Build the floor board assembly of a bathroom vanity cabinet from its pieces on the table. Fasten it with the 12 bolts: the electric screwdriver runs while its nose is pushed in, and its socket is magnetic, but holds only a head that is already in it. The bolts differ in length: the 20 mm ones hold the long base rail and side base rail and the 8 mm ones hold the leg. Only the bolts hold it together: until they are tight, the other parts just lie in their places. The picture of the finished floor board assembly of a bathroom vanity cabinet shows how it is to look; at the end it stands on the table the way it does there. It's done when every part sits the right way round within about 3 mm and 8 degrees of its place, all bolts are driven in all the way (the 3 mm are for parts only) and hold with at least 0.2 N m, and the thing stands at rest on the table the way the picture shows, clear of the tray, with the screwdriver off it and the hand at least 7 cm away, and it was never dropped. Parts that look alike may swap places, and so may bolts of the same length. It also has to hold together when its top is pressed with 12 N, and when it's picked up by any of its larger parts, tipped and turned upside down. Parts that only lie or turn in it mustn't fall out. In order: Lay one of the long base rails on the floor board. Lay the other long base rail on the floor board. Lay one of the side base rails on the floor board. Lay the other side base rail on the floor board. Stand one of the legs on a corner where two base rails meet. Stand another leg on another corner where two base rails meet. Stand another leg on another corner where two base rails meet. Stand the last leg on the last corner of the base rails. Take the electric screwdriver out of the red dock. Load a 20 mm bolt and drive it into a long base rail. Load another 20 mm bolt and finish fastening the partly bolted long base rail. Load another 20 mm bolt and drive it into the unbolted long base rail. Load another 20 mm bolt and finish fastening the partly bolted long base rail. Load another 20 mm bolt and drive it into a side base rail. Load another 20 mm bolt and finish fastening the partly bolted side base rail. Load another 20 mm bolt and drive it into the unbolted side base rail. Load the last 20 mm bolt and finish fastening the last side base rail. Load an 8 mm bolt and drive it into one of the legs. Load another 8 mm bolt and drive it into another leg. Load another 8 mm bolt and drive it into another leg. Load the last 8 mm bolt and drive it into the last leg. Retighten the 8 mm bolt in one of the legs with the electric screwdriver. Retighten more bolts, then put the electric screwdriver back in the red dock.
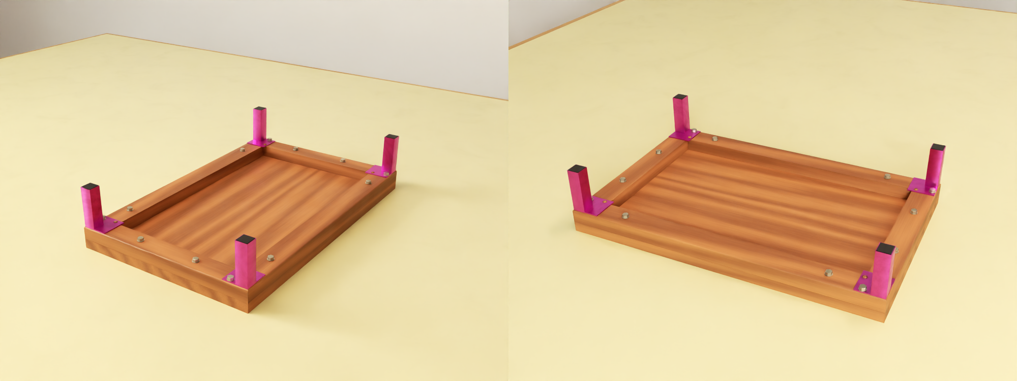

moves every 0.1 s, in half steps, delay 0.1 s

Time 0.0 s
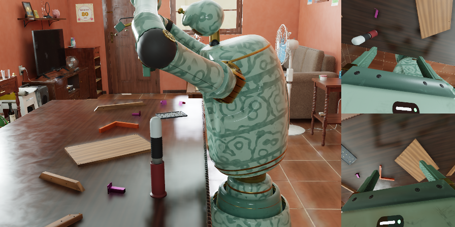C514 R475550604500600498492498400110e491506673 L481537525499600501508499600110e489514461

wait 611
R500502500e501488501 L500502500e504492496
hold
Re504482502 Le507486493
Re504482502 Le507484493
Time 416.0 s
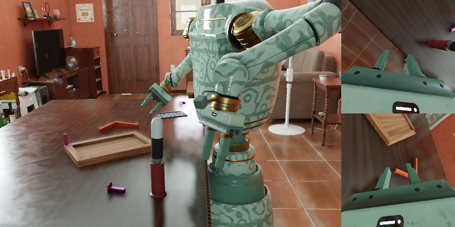C514 R467599648441553439430429507043e543530724 L521582449476596488454499589050e596497465

Re512508495
Re516512494
Re522516488
Re532524482
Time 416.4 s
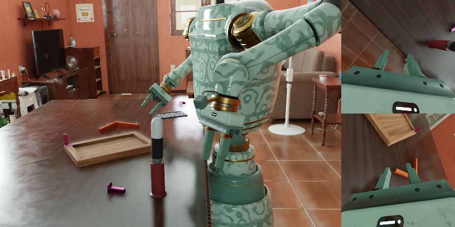C514 R467599647441553439430429507043e546532723 L521582449476596488454499589050e596497465

Re545534472
Re557548459
R500498500e563558442
Re563566429
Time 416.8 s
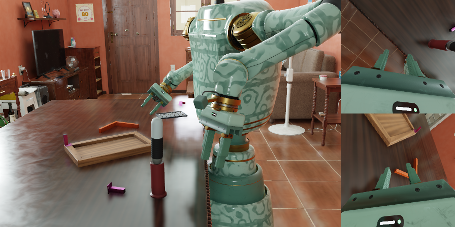C514 R467599647441553439430429507043e555540716 L521582449476596488454499589050e596497465

Re556568419
Re546570411
Re535566408
Re524564402
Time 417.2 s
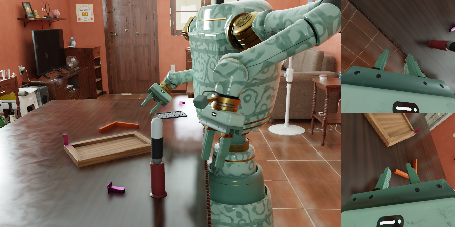C514 R467599647441552438430429507043e568555699 L521582449476596488454499589050e596497465

R516502515492506494503e527534423
R545506540475516482500e542484469
R565508560466522472497
R571506568463524469500e546442506
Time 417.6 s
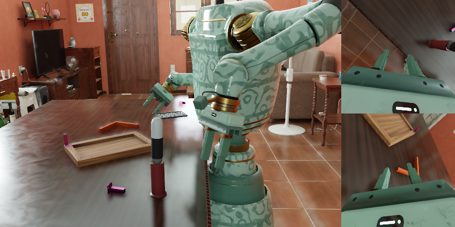C514 R472599651441550437427434517046e575561684 L521582449476596488454499589050e596497465

R568504568463524471494
R566504569463526471500
R566506569462526470500e527468488
R565506568462524470500e521492470
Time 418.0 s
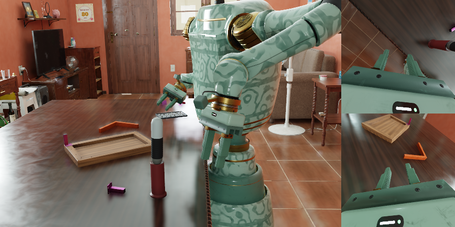C514 R486600666439546435421460546040e585548685 L521582449476596488454499589050e596497465

R561504561467522473500e516502470
R553504552471520477500e509504478
R539504540477516481503e503504486
R524504527485510487500e500504494
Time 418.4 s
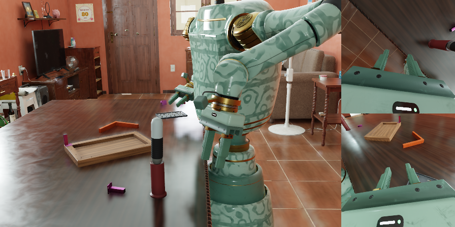C514 R500600679436541435426490566040e588547679 L521582449476596488454499589050e596497465

R513504515490504492496
hold
hold
hold
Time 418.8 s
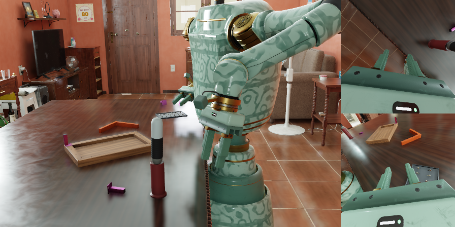C514 R503600683436540434428500570039e588547679 L521582449476596488454499589050e596497465

hold
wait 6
B499498500
B497493499
B495487499
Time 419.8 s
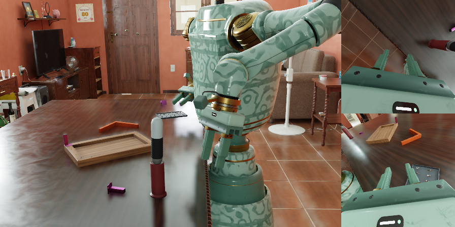C514 R503600683436540434428500570039e588547680 L521582449476596488454499589050e596497466

R501502504 B493481499
B491476498
B488470498
B486466498
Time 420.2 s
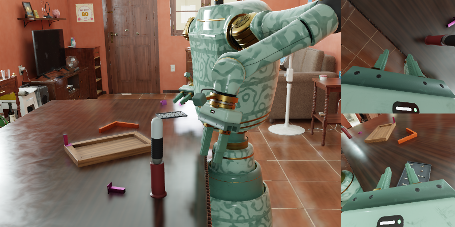C514 R504601692436540435429500570039e589547688 L521582457476596489454499589050e596497474

B485462497
B484458497
B483456497
B482455497
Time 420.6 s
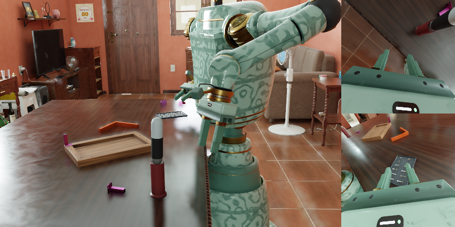C514 R506601710435540435429500571039e591547705 L521582475475596489455499589050e596497491

B481454497
B482455497
B483455497
B484458497
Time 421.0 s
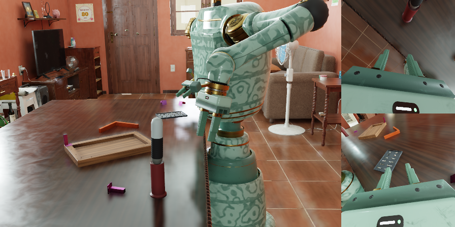C514 R509601732435540436430500571039e594547726 L522582497475596489456499590050e597497512

B484461497
B485464497
B488469498
B490474498
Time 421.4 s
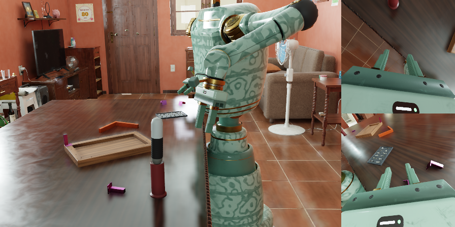C514 R511601751434540436430500572039e596547744 L522582516475596489457499590050e597497530

B492479498
B494485499
B497492500
hold
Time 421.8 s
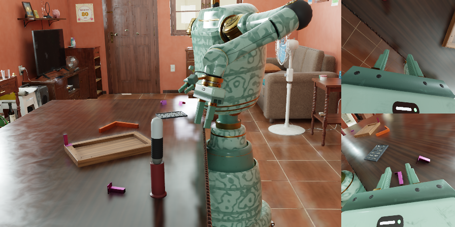C514 R513601761434540437431500572039e598547754 L522582526475596489457499590050e598497540

hold
hold
hold
hold
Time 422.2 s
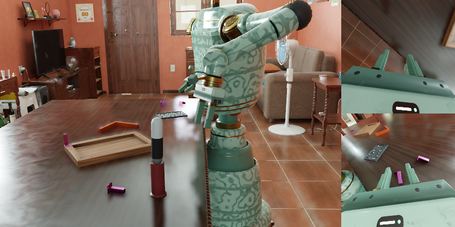C514 R512601761434540437431500572039e598547755 L522582527475596489457499590050e598497541

hold
hold
hold
hold
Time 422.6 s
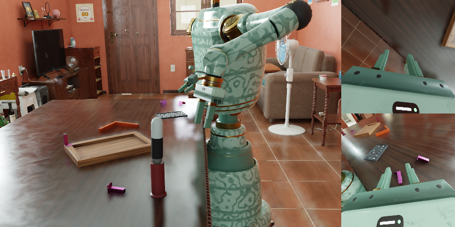C514 R513601762434540437431500572039e598547755 L522582527475596489457499590050e598497541

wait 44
R500500500500500500497
R501508499e496512493
R504520499500500500494e491526481
R507536499
